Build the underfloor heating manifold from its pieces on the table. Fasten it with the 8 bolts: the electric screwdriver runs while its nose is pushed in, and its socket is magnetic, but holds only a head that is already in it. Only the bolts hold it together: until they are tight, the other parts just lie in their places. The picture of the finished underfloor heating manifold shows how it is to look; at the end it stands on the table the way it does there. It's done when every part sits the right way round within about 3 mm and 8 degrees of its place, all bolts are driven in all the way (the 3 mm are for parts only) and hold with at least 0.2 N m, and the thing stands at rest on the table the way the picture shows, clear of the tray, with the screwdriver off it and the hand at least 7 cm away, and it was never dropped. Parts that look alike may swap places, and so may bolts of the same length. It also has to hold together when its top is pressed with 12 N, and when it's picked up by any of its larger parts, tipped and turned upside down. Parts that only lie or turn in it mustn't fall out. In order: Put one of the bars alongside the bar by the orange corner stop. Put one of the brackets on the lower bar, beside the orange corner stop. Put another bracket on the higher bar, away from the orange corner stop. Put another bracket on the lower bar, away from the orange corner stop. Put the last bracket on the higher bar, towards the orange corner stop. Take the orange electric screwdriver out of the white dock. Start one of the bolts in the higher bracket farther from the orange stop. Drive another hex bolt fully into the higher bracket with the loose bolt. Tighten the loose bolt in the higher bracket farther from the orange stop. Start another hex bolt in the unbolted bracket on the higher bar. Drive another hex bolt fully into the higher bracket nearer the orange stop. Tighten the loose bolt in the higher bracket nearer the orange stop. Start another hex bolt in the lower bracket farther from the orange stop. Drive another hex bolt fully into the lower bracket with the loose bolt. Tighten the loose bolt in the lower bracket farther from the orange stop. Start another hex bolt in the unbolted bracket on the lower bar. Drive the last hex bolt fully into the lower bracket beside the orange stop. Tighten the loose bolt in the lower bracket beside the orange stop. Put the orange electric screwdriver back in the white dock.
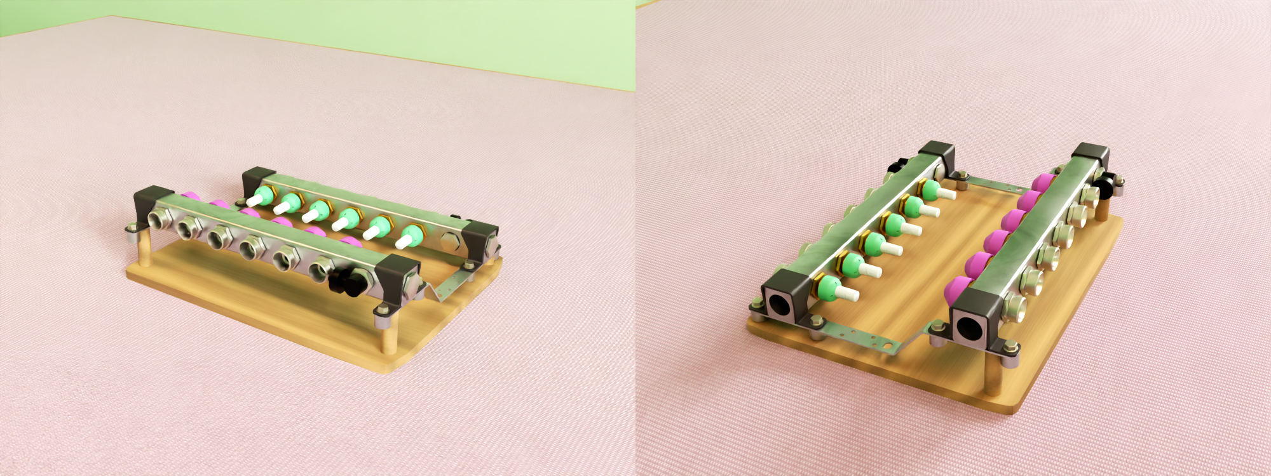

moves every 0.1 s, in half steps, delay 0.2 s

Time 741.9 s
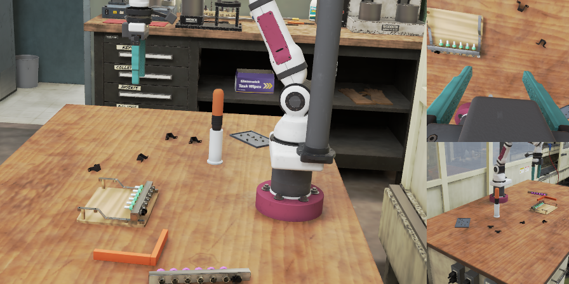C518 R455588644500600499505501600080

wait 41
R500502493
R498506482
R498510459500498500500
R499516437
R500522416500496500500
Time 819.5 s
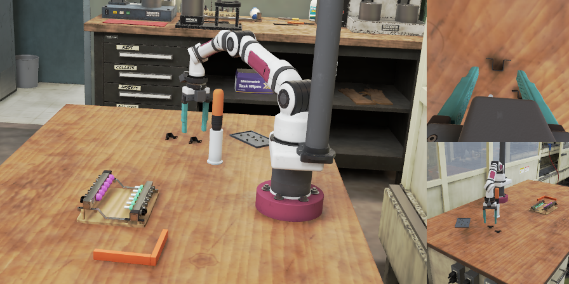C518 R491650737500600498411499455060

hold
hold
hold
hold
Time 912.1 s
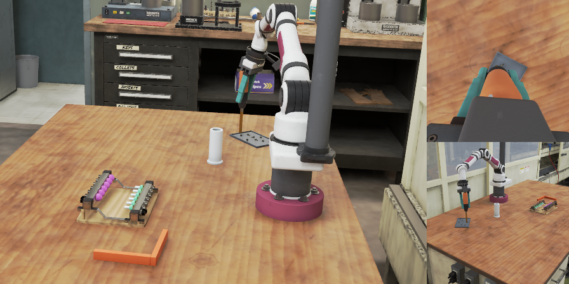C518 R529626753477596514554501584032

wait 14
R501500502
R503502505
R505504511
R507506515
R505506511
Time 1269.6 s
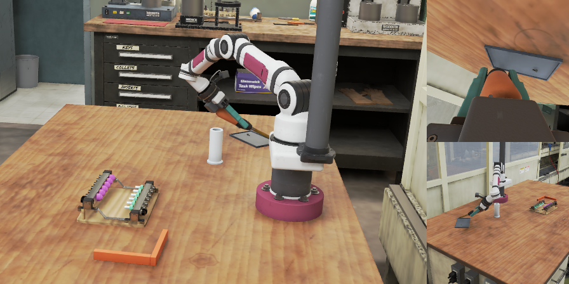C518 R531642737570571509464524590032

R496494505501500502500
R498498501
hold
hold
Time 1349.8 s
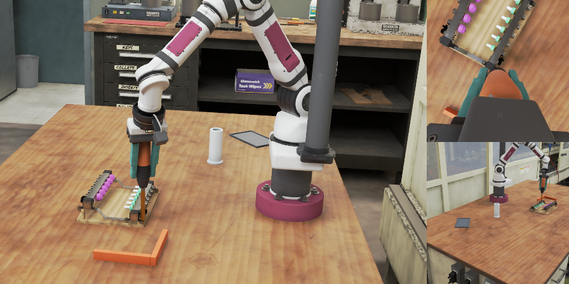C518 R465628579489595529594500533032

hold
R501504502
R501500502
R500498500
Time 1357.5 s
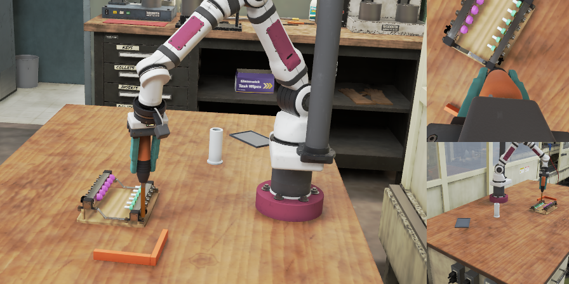C518 R465623580489595529594500535032

R498454543501504502500
R500456568503508501500
R500460589502510499500
R503464601502510499500
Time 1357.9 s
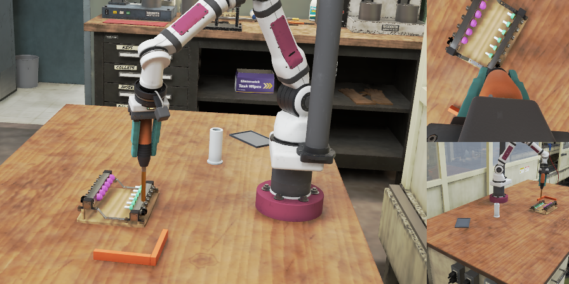C518 R464615588489595529595501532032

R508464605502510499500
R512468608503510501500
R515472608503510501500
R520476610503510498500
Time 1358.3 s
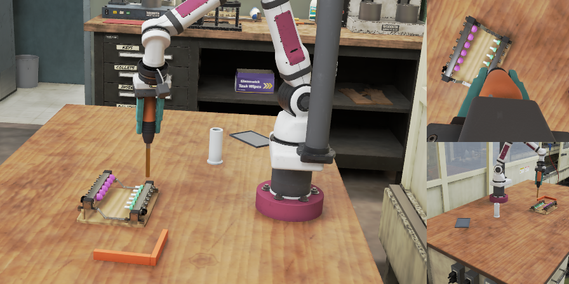C518 R466608609491595528597501526032

R526476611503510498500
R532476609503510501500
R535476607503512501500
R540476607503512498500
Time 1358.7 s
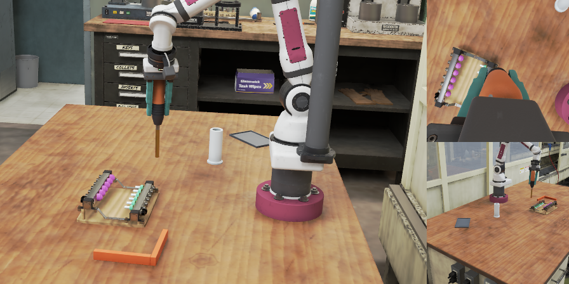C518 R470603631493596529598501519032

R542478608503510498500
R545480604503510498500
R549480599503512498500
R554482596503512498500
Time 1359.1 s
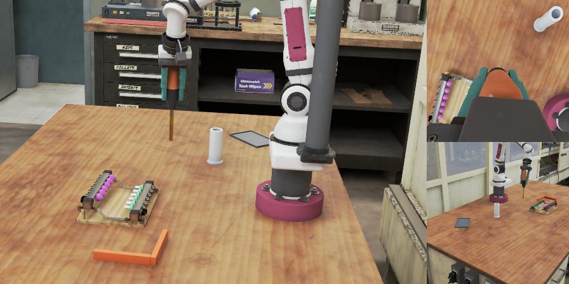C518 R479599653495596529599501512032

R558486596503510501500
R562490593503510501500
R565492591503512498500
R567496586503512498500
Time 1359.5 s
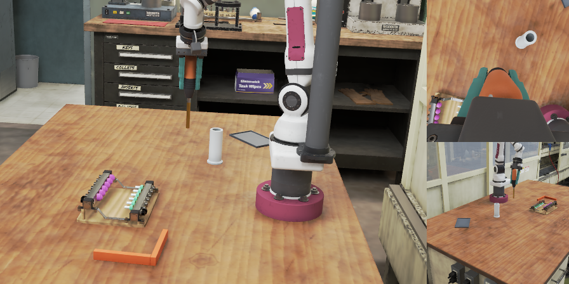C518 R490597672497595530600502505032

R568500580503510498500
R561512568502510499500
R550528554502508499500
R533546534
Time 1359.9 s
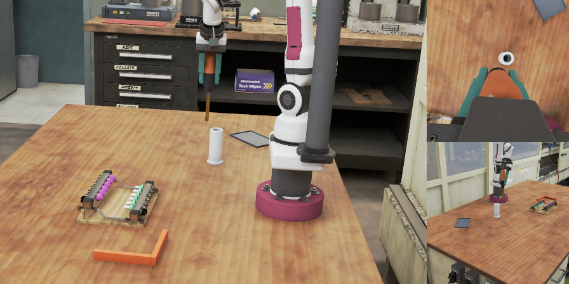C518 R503597688499595530600502497032

R517560516
R506570506
R502574499
R501568497
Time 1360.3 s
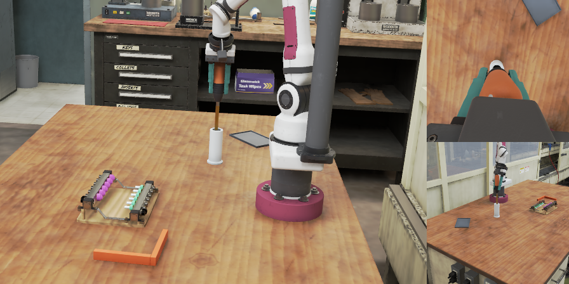C518 R508609693500595531600501495032

R498560497
R499546498
R500530500500500500500
R500514500
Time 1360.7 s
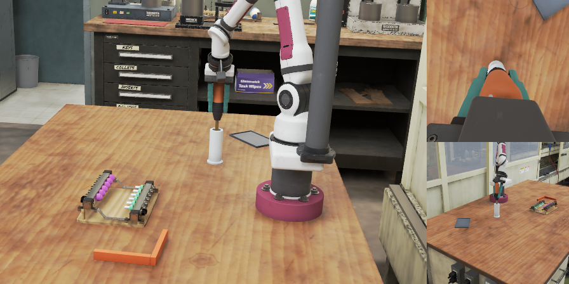C518 R508622693500595531600501495032

hold
hold
hold
hold
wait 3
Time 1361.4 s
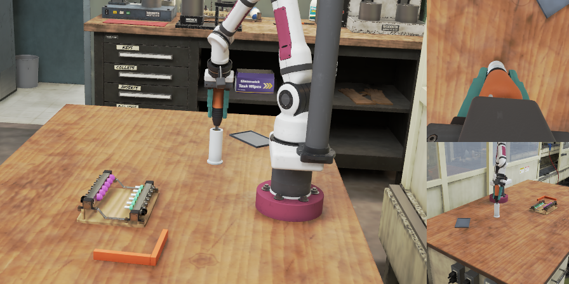C518 R508624693501595531600501495032

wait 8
R500500500
R500502500
R500504500
R500504500
R500504500
R500506500
R500508500
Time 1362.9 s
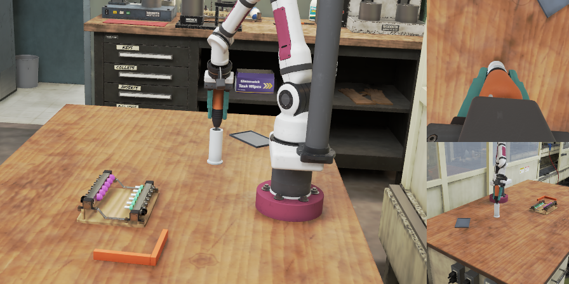C518 R508625693501595531600501495032

R500508500
R502508499
R502510499
R500510500
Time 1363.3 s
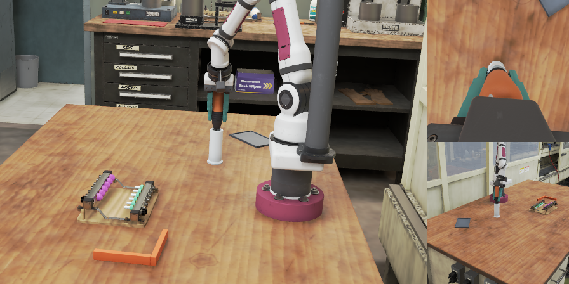C518 R508627693501595531600501495032

R499510498
R499508498
R500506500
hold
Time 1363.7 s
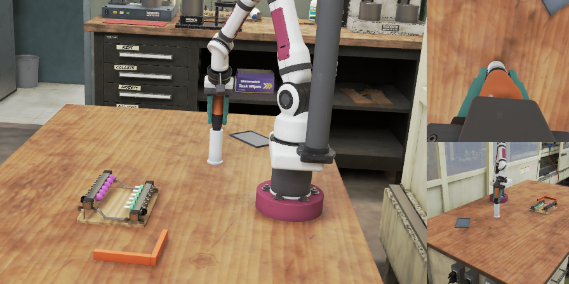C518 R508629693501595531600501495032

R499504503
hold
hold
hold
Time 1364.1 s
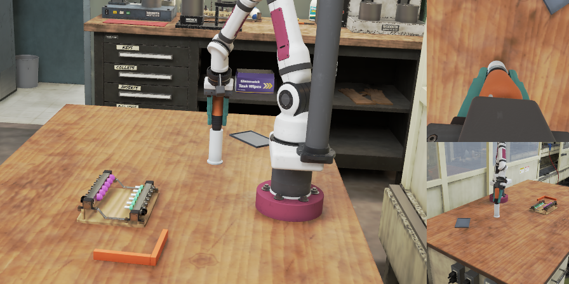C518 R508629693501595531600501495032

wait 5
R499506503500500500528
hold
hold
hold
hold
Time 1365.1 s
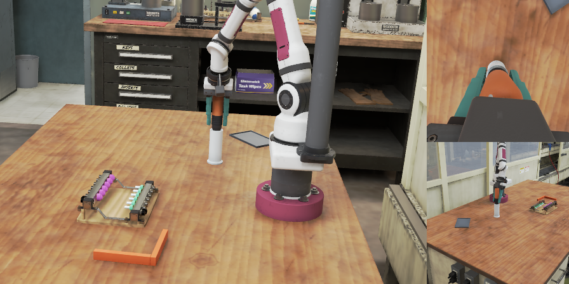C518 R508630693501595530600501495051

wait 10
R502500499
R501496497
R501490494
R501484486
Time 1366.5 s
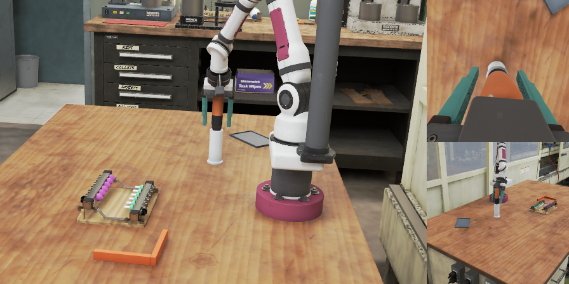C518 R508630693501595530600501495060

R499480475
R496476463
R497476457
R496478455
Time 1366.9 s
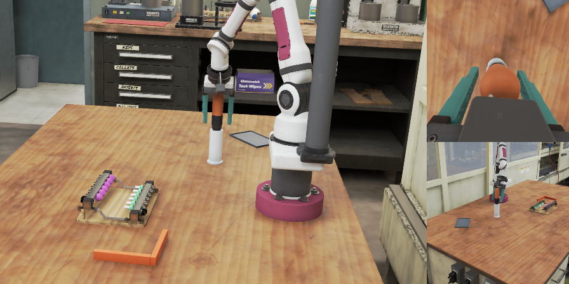C518 R508626690501595531600501495060

R496482463
R498486473
R500492481
hold
